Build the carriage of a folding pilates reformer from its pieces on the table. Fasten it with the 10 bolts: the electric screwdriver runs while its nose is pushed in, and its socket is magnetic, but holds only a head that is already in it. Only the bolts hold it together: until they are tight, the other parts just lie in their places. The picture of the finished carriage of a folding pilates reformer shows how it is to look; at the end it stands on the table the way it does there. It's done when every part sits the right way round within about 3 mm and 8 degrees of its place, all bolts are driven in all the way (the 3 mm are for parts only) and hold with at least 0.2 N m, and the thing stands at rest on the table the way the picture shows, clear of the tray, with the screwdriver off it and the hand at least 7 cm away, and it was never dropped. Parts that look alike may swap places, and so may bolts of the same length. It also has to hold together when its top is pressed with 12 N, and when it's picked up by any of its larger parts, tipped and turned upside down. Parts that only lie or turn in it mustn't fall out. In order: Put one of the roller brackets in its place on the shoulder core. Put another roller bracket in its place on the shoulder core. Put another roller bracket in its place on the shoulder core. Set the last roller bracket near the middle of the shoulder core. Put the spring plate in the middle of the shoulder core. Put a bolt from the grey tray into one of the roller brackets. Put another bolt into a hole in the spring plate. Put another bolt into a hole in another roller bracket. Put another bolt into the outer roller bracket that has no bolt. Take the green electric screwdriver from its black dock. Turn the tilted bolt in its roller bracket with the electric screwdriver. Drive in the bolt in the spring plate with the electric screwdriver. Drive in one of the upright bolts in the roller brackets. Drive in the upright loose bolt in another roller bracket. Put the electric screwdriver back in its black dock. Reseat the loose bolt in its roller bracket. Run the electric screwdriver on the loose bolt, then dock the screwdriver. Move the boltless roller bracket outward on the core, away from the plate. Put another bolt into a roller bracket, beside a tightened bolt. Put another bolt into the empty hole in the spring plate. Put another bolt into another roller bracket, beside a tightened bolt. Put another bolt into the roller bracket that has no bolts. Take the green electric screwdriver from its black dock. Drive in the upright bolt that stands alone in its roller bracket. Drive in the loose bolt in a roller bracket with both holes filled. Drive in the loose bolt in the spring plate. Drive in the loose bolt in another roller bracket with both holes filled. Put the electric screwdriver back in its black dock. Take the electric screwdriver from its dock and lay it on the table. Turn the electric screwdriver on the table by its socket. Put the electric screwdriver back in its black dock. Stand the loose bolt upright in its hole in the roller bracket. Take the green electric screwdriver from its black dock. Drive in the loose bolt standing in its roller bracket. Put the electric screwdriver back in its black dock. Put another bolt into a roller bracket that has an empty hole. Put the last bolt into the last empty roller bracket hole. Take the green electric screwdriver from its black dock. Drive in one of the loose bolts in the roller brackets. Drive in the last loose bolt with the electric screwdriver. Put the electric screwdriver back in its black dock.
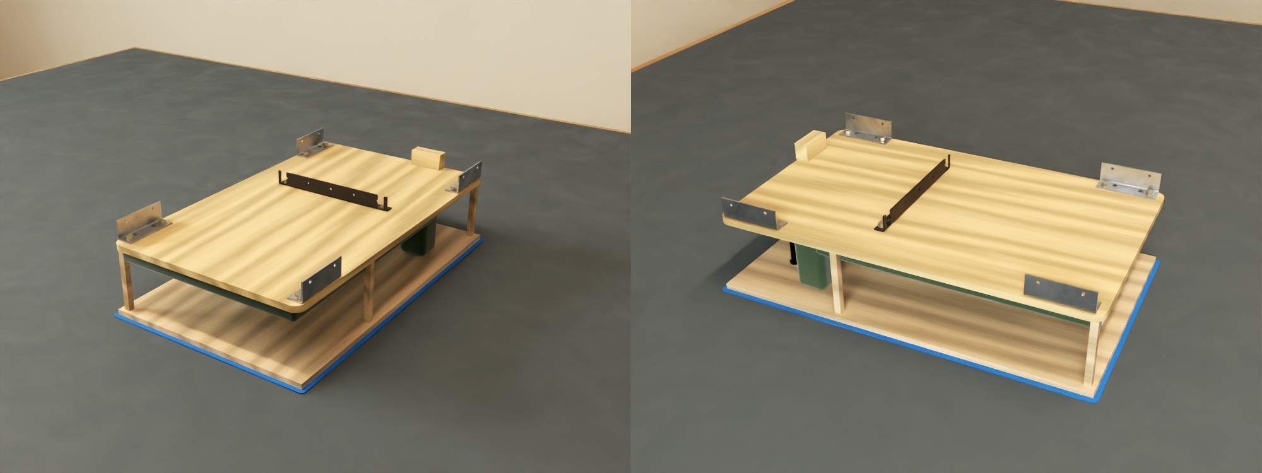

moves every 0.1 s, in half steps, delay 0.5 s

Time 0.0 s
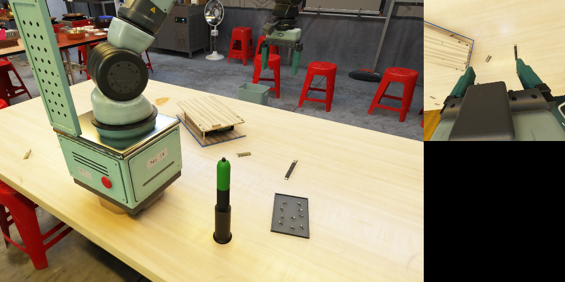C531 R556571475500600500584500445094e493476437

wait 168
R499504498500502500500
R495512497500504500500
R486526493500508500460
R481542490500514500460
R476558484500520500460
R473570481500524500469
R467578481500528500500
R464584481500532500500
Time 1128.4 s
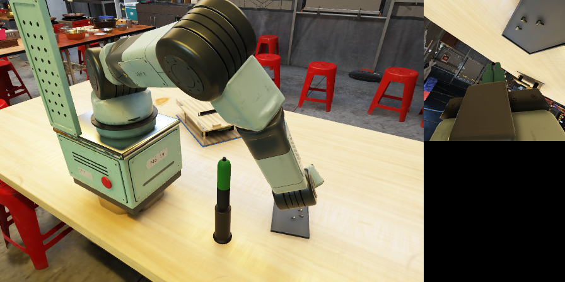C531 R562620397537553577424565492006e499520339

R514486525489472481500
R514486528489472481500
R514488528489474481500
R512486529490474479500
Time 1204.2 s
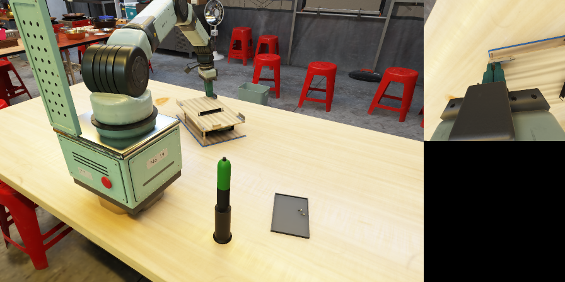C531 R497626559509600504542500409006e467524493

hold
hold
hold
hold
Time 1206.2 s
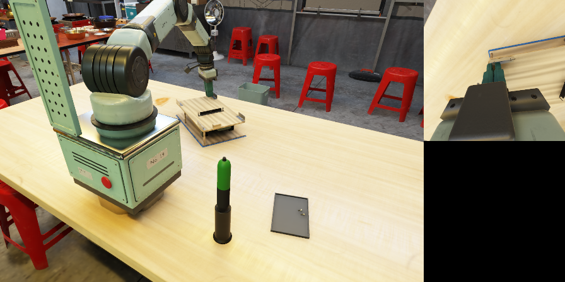C531 R497626559509600504542500409006e467524493

hold
R500504500
R502504499
hold
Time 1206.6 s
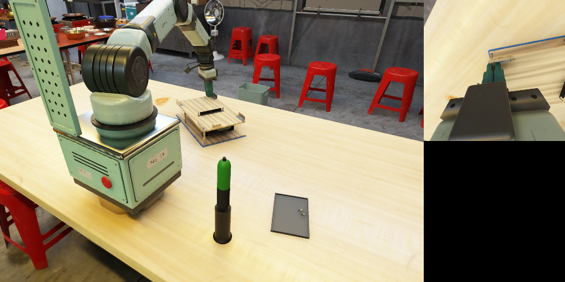C531 R497626559509600504542500409006e467524493

R503506500
hold
R502506499
hold
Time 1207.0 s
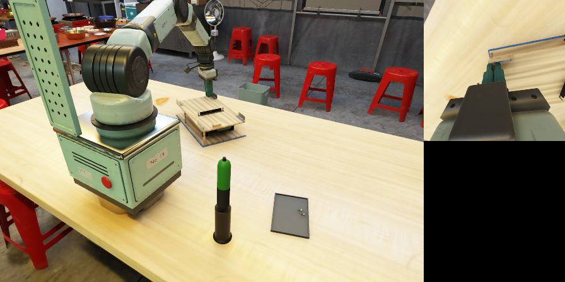C531 R497626559508600504542500409006e467524493

R502504499
hold
hold
R502506499
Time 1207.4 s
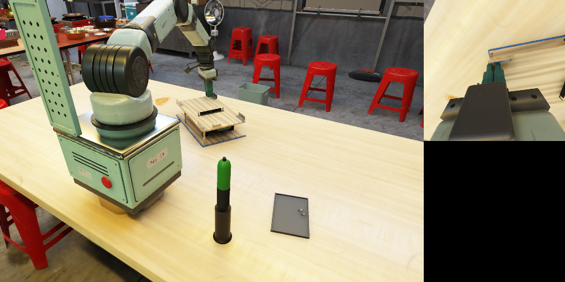C531 R497626559508600503542500409006e467524493

hold
hold
hold
hold
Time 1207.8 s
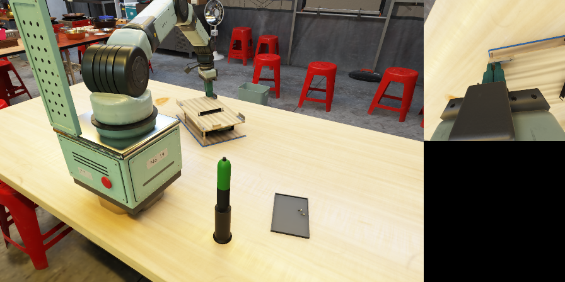C531 R497626559508600504542500409006e467524493

hold
hold
hold
hold
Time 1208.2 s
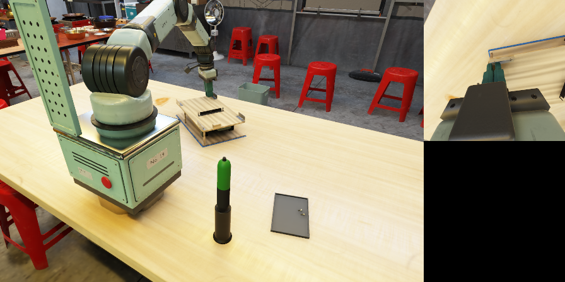C531 R497626559508600504542500409006e467524493

hold
hold
hold
hold
